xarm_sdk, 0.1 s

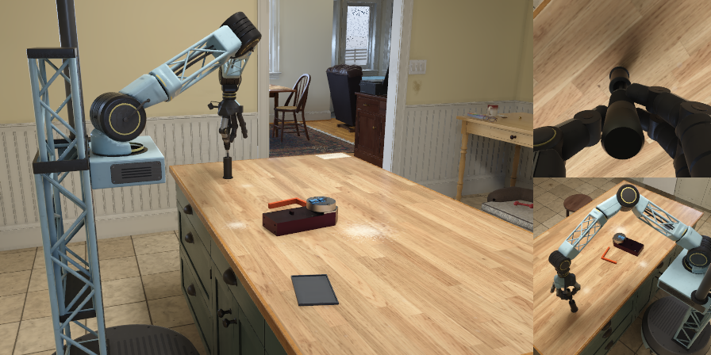R 557 581 944, 0 5 -100, 68 73 4, 17, tips 0 -22 175, 30 13 177, 0 18 177, -30 99 175. Camera -14 -1526 1362, 32 91 -26, 94 -33 0
arm.set_servo_cartesian([557.2, 581.3, 943.9, 178.0, -1.9, 137.3])
arm.set_gripper_position(97)
arm.move_thumb(0.0, -22.5, 174.6)
arm.move_index(30.3, 12.8, 177.2)
arm.move_middle(0.0, 18.1, 177.3)
arm.move_ring(-30.3, 99.3, 174.8)

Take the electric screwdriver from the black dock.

arm.set_servo_cartesian([556.7, 582.3, 979.6, 178.2, -1.9, 137.2])
arm.set_gripper_position(14)
arm.move_thumb(0.0, -4.1, 167.8)
arm.move_index(30.3, -1.7, 171.2)
arm.move_middle(0.0, 2.4, 171.4)
arm.move_ring(-30.3, 98.3, 174.8)
